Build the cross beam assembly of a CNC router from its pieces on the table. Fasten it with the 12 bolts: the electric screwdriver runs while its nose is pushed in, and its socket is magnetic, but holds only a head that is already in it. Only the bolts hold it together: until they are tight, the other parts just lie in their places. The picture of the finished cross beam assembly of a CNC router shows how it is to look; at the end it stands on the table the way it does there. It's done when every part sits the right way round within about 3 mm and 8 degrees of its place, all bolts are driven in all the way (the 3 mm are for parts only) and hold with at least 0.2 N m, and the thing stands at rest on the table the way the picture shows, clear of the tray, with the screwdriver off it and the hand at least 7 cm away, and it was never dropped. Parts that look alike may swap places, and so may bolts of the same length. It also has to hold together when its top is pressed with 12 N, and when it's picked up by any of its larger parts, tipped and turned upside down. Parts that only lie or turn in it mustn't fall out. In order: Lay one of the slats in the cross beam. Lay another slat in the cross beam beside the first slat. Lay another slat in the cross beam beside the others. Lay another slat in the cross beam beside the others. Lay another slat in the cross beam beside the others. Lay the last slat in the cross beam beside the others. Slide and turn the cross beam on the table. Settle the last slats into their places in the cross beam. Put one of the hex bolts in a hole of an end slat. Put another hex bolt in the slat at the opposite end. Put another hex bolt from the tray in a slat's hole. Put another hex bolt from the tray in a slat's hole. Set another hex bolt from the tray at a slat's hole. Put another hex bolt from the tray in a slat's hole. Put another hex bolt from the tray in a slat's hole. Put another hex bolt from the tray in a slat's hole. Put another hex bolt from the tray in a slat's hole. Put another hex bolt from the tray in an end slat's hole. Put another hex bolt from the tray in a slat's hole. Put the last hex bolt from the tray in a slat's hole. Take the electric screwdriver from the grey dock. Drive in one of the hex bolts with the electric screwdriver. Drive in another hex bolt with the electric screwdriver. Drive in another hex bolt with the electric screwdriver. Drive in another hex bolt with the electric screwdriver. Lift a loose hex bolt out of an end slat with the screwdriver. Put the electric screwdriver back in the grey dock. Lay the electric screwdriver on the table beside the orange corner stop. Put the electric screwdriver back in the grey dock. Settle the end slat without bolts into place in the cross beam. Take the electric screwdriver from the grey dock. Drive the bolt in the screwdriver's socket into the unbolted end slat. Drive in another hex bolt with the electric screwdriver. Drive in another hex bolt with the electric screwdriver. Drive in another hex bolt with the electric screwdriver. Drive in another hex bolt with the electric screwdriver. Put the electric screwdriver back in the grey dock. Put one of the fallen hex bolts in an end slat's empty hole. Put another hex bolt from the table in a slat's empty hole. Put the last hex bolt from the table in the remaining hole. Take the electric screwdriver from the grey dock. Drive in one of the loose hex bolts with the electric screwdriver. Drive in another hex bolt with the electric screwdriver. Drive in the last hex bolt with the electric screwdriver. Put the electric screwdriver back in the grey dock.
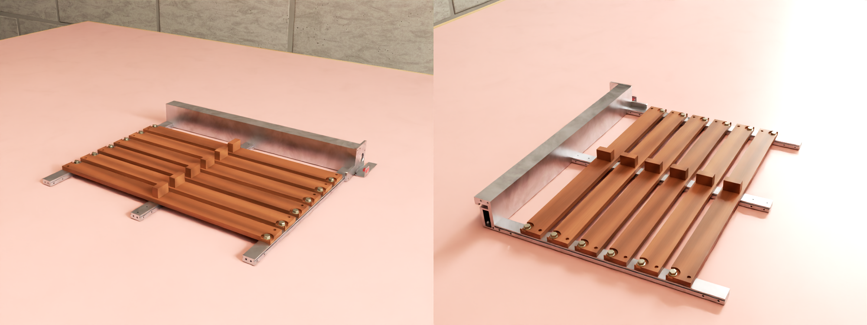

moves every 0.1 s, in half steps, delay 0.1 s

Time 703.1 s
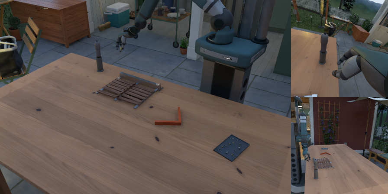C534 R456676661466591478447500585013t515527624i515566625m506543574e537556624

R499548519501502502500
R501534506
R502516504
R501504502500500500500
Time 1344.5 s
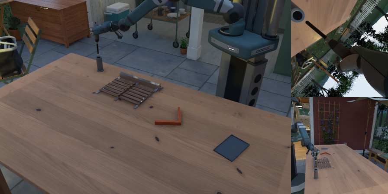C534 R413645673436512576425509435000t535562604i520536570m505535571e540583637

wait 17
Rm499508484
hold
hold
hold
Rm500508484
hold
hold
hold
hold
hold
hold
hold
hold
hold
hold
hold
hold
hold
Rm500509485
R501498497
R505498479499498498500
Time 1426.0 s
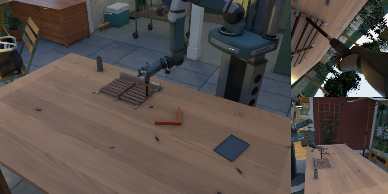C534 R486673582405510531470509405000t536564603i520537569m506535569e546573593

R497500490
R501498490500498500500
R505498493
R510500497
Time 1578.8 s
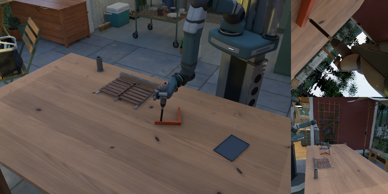C534 R505671518401503487513504401000t535564602i521538567m506536568e563576563

Rm500509491
hold
hold
hold
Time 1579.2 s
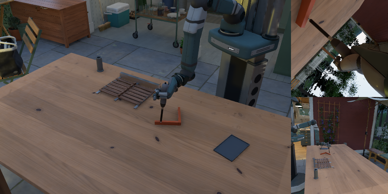C534 R505671518401503487513504401000t535564602i520539567m506536568e563576563

hold
hold
hold
hold
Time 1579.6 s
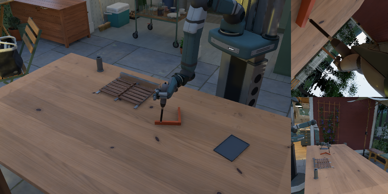C534 R505671518401503487513504401000t535564602i520539567m506536568e563576563

hold
Rm499509491
hold
hold
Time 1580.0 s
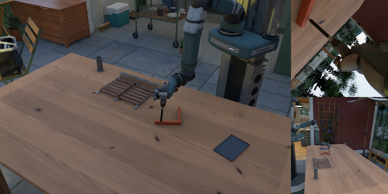C534 R505671518401503487513504401000t535564602i520539567m505536568e563576563

hold
hold
hold
hold
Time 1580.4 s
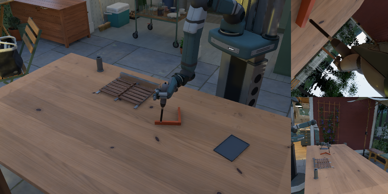C534 R505671518401503487513504401000t535564602i520539567m505536568e563576563

hold
hold
hold
hold
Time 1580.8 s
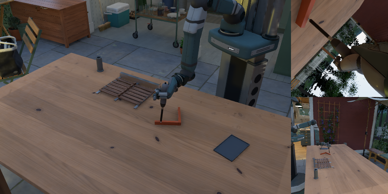C534 R505671518401503487513504401000t535564602i520539567m505536568e563576563

Ri500506488
Rm500509491
hold
hold
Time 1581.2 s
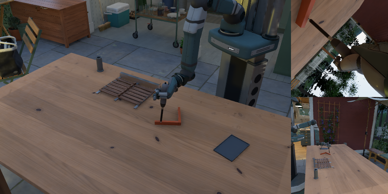C534 R505671518401503487513504401000t535564602i520538567m505536568e563576563

hold
hold
hold
hold
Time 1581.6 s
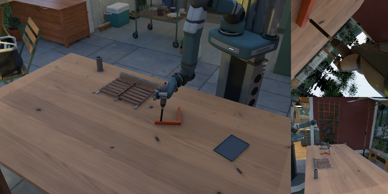C534 R505671518401503487513504401000t535564602i520538567m506536568e563576563

Ri499506488
hold
hold
hold
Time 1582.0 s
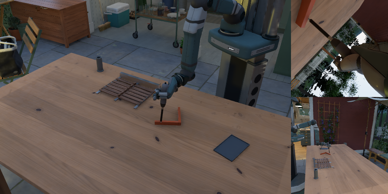C534 R505671518401503487513504401000t535564602i520538567m505536568e563576563

hold
hold
hold
hold
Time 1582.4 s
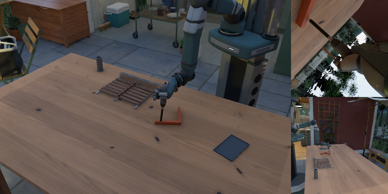C534 R505671518401503487513504401000t535564602i520538567m505536568e563576563

hold
hold
Ri500506488
hold
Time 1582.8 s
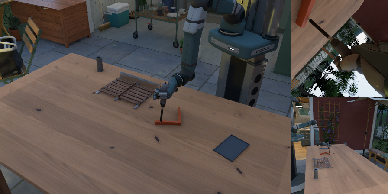C534 R505671518401503487513504401000t535564602i520538567m505536568e563576563

hold
R504498500
R504496498
R503496496
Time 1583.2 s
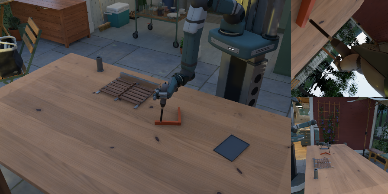C534 R505670518401503487513504401000t535564602i520538567m505536568e563576564

R501498490
R503498485
R504498482504496498500
R504498482
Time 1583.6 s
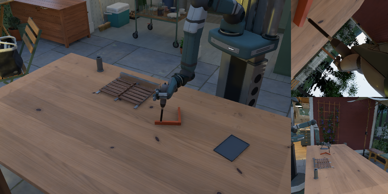C534 R505670516401503486514505401000t535564602i520538567m505536568e564576563

R501498481
R501496481504498498500i500507489
R502494487502498499500
R503490496
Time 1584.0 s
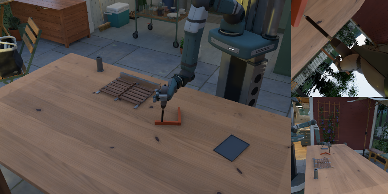C534 R505670513401504485516506401000t535564603i520538567m505536569e565575562

R503486505
R502486512
R500490521501502497500
R500494525501504497500
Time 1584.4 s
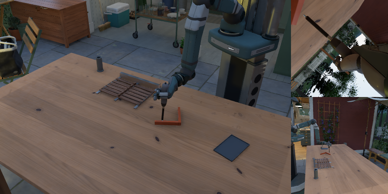C534 R505668514401504485515506401000t535564603i520538567m505536569e565573563

R500498525500504500500i500507490
R502502524
R500508516
R499510510m501508490
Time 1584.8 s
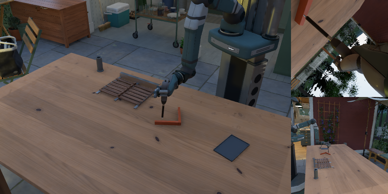C534 R506668520401504487513506401000t535564603i520538567m505536569e564573565

hold
R501502502499500498500
hold
R500498500i501507490
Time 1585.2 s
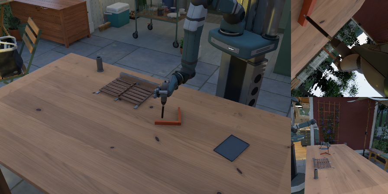C534 R506669520401504488513506401000t535564603i520538567m506536568e564574564

hold
hold
hold
hold
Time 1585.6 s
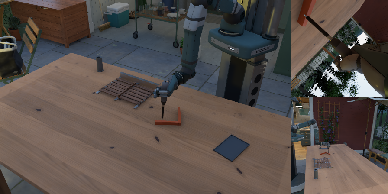C534 R506669520401504488513506401000t535564603i520538567m506536568e564574565

hold
hold
hold
Rm500508490
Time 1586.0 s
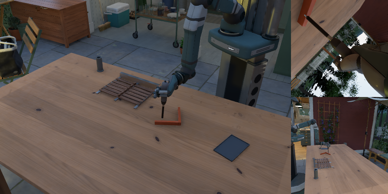C534 R506669520401504488513506401000t535564603i520538567m506536568e564574565

Ri500507491
hold
hold
hold
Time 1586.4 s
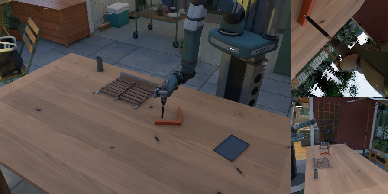C534 R506669520401504488513506401000t535564603i520538567m506536568e564574565

hold
hold
Rm499508490
hold
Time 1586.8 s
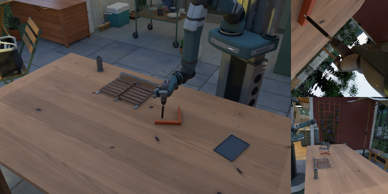C534 R506669520401504488513506401000t535564603i520538567m506536568e564574565

hold
hold
hold
Rm501508490
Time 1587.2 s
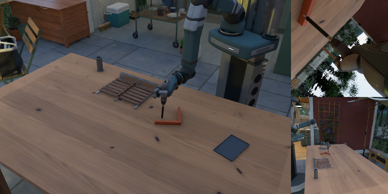C534 R506669520401504488513506401000t535564603i520538567m505536568e564574565

hold
hold
hold
hold
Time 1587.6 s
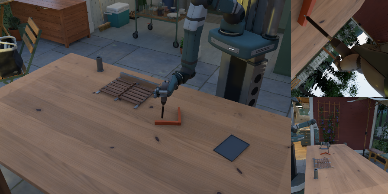C534 R506669520401504488513506401000t535564603i520538567m506536568e564574565

hold
hold
hold
hold
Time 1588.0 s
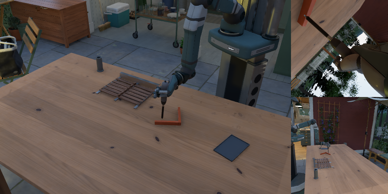C534 R506669520401504488513506401000t535564603i520538567m506536568e564574565

hold
hold
hold
hold
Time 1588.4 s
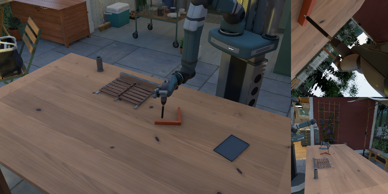C534 R506669520401504488513506401000t535564603i520538567m506536568e564574565

hold
hold
hold
hold
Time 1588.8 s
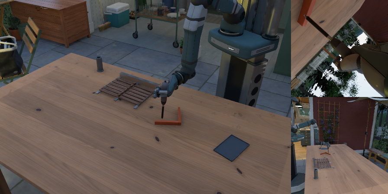C534 R506669520401504488513506401000t535564603i520538567m506536568e564574565

hold
hold
hold
hold
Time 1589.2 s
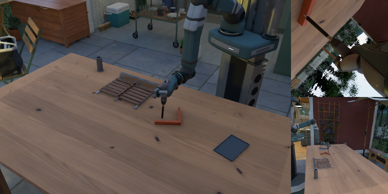C534 R506669520401504488513506401000t535564603i520538567m506536568e564574565

hold
hold
hold
hold
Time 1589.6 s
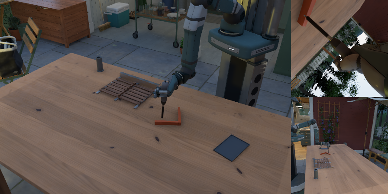C534 R506669520401504488513506401000t535564603i520538567m506536568e564574565

hold
hold
hold
hold
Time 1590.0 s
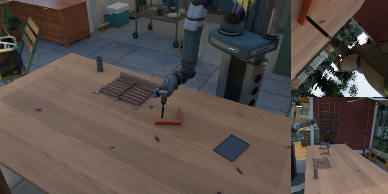C534 R506669520401504488513506401000t535564603i520538567m506536568e564574565

hold
hold
hold
hold
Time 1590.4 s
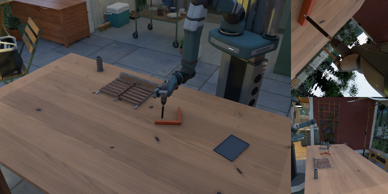C534 R506669520401504488513506401000t535564603i520538567m506536568e564574565

R501502506497500499500
R501506520487504498500
R503508530478506498500
R503510530478504498500
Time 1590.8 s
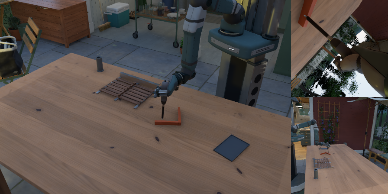C534 R506670523401504489511499401000t535564603i520538567m506536568e563575565

R503510526483504498500
hold
hold
hold
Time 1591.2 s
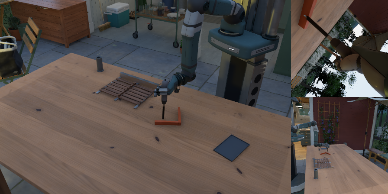C534 R506672527400503491509489401000t535564603i520538567m506536568e560580565

hold
hold
hold
hold
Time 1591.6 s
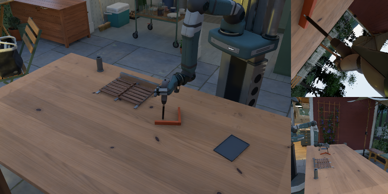C534 R506672527400503491509490401000t535564603i520538567m506536568e560580565

Ri501508491
R501500497
R499500494
R499498489499498498500m500508490
